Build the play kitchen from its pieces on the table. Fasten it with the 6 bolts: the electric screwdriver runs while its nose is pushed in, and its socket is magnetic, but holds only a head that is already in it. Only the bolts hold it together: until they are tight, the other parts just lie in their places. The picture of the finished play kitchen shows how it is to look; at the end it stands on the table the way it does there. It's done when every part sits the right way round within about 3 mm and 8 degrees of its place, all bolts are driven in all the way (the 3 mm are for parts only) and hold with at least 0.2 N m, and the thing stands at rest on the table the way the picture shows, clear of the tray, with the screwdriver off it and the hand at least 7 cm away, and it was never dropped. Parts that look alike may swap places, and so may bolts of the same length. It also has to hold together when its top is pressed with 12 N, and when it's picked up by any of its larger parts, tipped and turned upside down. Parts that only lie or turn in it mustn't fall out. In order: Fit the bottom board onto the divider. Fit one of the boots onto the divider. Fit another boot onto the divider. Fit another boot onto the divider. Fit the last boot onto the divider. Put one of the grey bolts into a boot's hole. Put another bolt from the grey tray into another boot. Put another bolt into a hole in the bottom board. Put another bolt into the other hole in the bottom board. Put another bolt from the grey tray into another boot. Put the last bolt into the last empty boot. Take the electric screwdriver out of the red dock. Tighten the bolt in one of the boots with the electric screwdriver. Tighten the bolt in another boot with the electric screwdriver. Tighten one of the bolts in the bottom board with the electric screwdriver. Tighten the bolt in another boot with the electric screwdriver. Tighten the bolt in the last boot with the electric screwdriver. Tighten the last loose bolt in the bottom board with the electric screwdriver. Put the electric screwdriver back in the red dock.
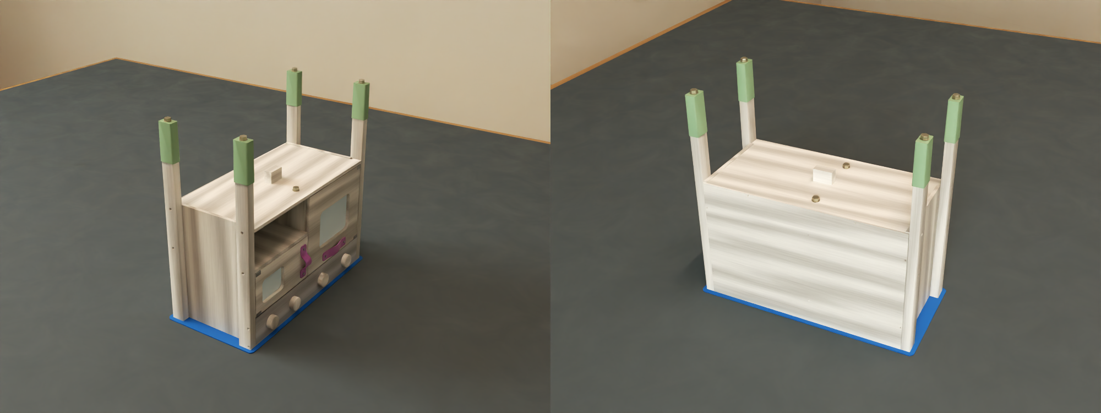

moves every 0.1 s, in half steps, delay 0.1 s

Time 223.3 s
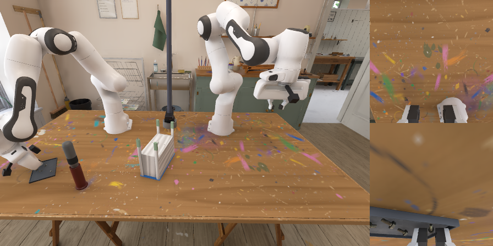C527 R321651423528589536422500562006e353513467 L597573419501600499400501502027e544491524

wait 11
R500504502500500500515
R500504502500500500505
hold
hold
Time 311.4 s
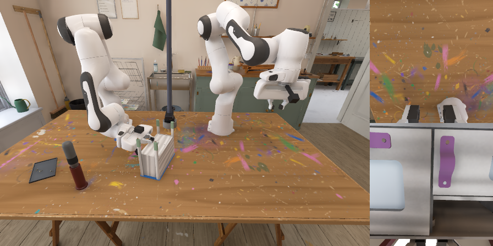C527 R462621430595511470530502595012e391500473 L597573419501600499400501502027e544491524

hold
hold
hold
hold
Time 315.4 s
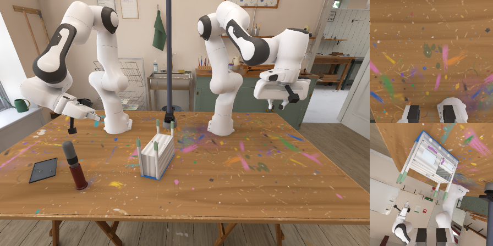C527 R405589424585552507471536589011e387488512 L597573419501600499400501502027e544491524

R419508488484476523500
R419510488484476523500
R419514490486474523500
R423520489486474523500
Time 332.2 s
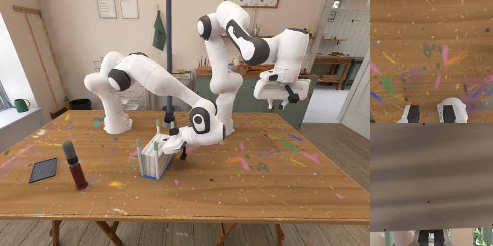C527 R476619426411535528468494405006e438543459 L597573419501600499400501502027e544491524

R496502501503498506500
R498500502504500510500
R500500500505502515500
R500500500506500521500
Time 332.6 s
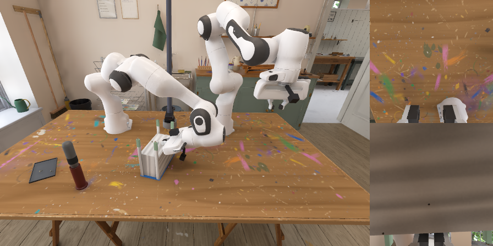C527 R476619426409530528469494405006e439545459 L597573419501600499400501502027e544491524

R502500500506498523500
R502500500506498525500
R502500500506500523500
R502502500506500521500
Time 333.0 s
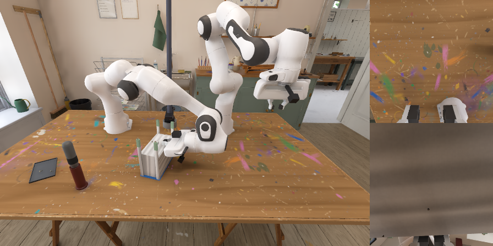C527 R476620426405514529470494405006e445556462 L597573419501600499400501502027e544491524

R502502500504500513500
R502506502
R500504500
R500506500
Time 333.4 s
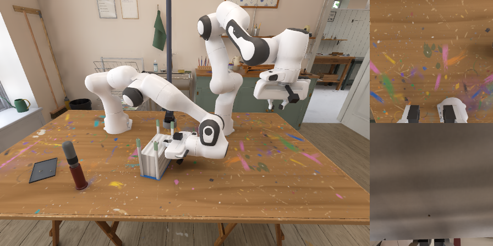C527 R477620426405506530470494405006e449566465 L597573419501600499400501502027e544491524

hold
hold
hold
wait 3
Re516492520
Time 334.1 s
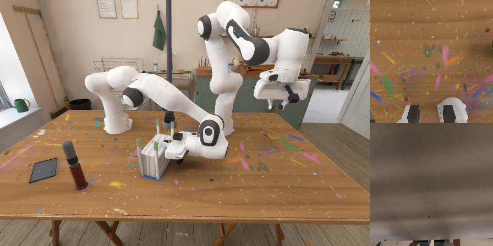C527 R477620426405506530470495405006e449566465 L597573419501600499400501502027e544491524

hold
hold
L500500500
hold
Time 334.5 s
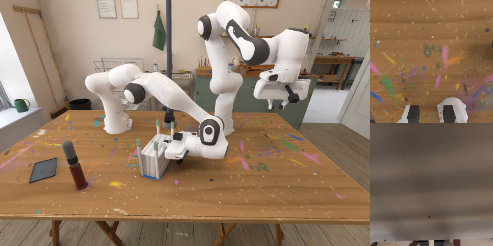C527 R477620426405506530470494405006e451565467 L597573419501600499400501502027e544491524

hold
R500504500498500500514
R500504500498500500506
hold
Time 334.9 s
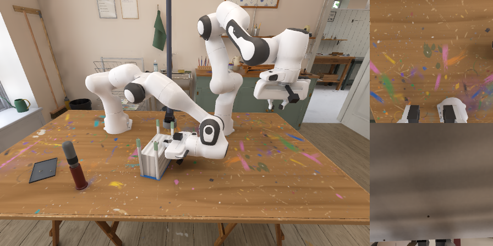C527 R476620426405506530470494405016e451565467 L597573419501600499400501502027e544491524

hold
hold
hold
hold
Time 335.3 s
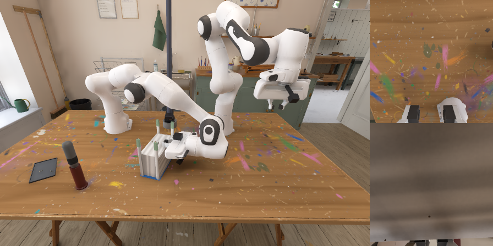C527 R477620426405506530470494405012e451565467 L597573419501600499400501502027e544491524

hold
hold
hold
hold
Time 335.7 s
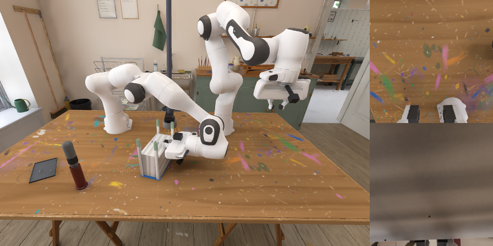C527 R477620426405506530470494405012e451565467 L597573419501600499400501502027e544491524

hold
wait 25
R502498500
R508488497
R511466496
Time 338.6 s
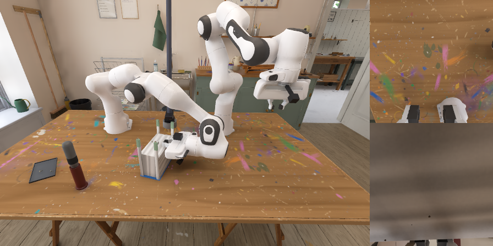C527 R477620426405506530470494405012e451565467 L597573419501600499400501502027e544491524

R510442496
R506418497500498498500
R502404498499498494500
R489398496499498492500
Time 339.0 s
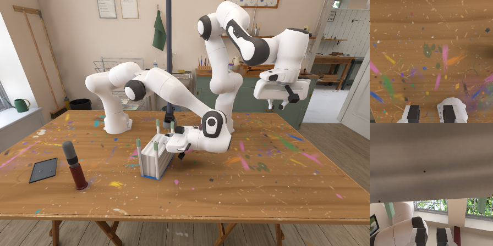C527 R479609425405507529470494405012e451560468 L597573419501600499400501502027e544491524

R468404493498496490500
R443418489496496487500
R421436489495496483500
R405458490496496478500
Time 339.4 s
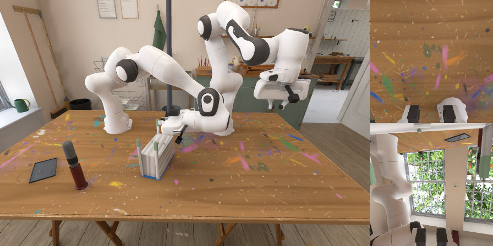C527 R472589424404514526473494404012e443536469 L597573419501600499400501502027e544491524

R397476491496494476500
R395488490496494476500
R397500489496494476500
R396504487496494474500
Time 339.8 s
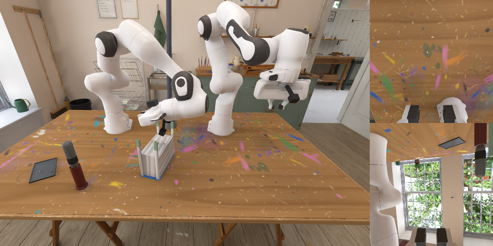C527 R451583422407529521476495403012e424511474 L597573419500600499400500502027e544491524

R397502489496494474500
R395500490496494474500
R394500488496494476500
R394500486496494476500
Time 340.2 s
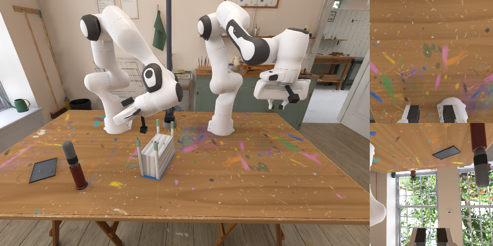C527 R428584420412545516480496402012e408497485 L597573419500600499400500502027e544491524

R396502487496492474500
R396502487496494474500
R396504487498494476500
R394504488498494476500
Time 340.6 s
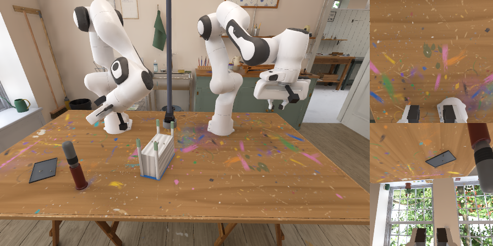C527 R406584417420559511484497401012e396490500 L597573419500600499400500502027e544491524

R392504488498494476500
R392502488496494476500
R393504490498494476500
R395512490498494476500
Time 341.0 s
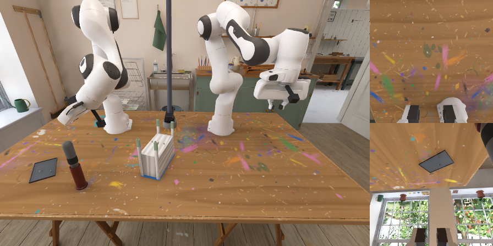C527 R383585415431572507488498401012e388488511 L597573419500600499400500502027e544491524

R397528489498494478500
R407546490498494478500
R417564488498494476500
R429580488498494478500
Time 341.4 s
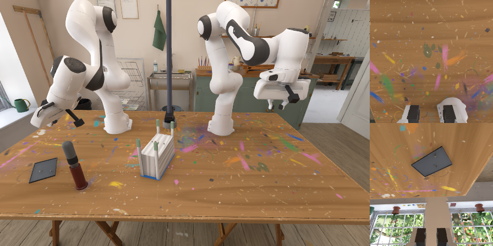C527 R361590413444583503493499400012e383488514 L597573419501600499400501502027e544491524

R441590488500494478500
R454598492501494480500
R463604496499496482500
R474608500499496484500
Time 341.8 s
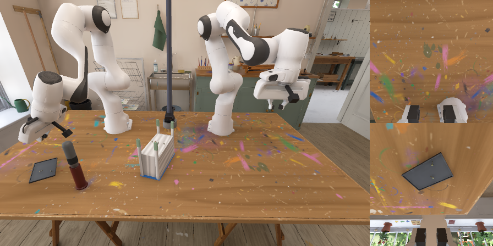C527 R348609411459591501497500400012e380489501 L597573419501600499400501502027e544491524

R480608501500496488500
R486604498501498492500
R489600498501498494500
R493588497
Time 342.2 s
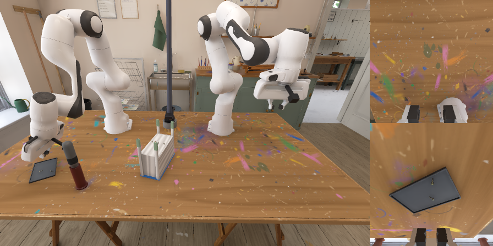C527 R344631411467595501499500400012e378496482 L597573419501600499400501502027e544491524

R496572499500500498500
R500554498
R500538500
R500520498
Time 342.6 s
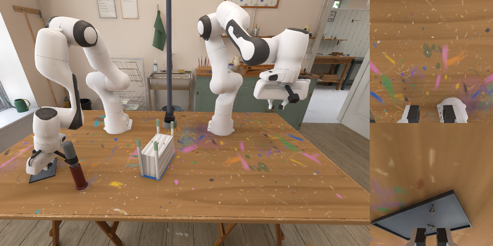C527 R342646411469595501500500400012e377504467 L597573419501600499400501502027e544491524

R500508500
hold
hold
R500500500
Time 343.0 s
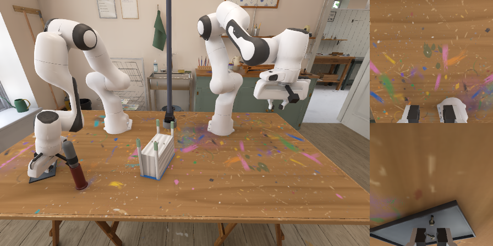C527 R343649411469595500500500400012e377506465 L597573419501600499400501502027e544491524

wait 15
R500502498500502500500
R498504498500506500500
R498504500500508500500
R498504500500510500500
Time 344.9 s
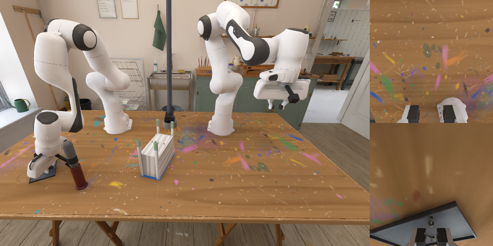C527 R342649411469595501497500400012e377507465 L597573419501600499400501502027e544491524

R498506500500510500500
R498506500500510500500
R500504500
R500504500500502500500
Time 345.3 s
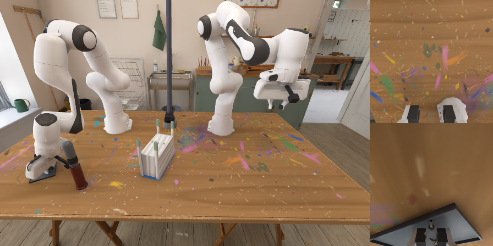C527 R342650411470595503490500401012e377507464 L597573419501600499400501502027e544491524

hold
R500502500
R500502498500500500488
hold
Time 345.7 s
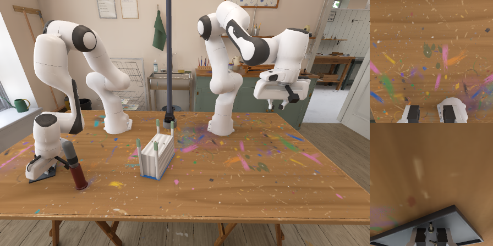C527 R342651411470595504489500401012e377508463 L597573419501600499400501502027e544491524

hold
hold
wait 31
R500500502
R500490502
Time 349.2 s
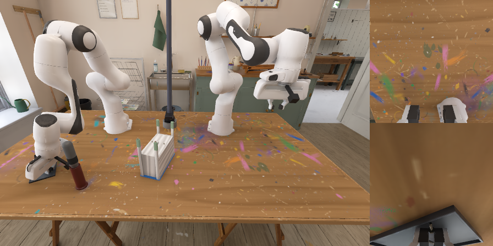C527 R342651410470595504489500401006e377508463 L597573419501600499400501502027e544491524

R500474500
R499452496
R498436498
R500416500500502500500
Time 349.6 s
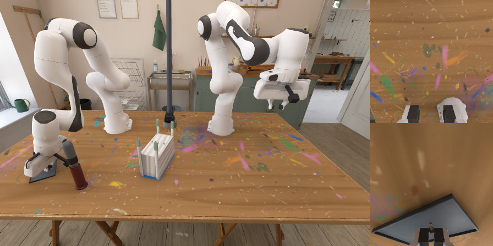C527 R342646411470595503490500401006e376504468 L597573419501600499400501502027e544491524

R502404502500504500500
R509396503500504500500
R515398506500506500500
R538408510500506500500
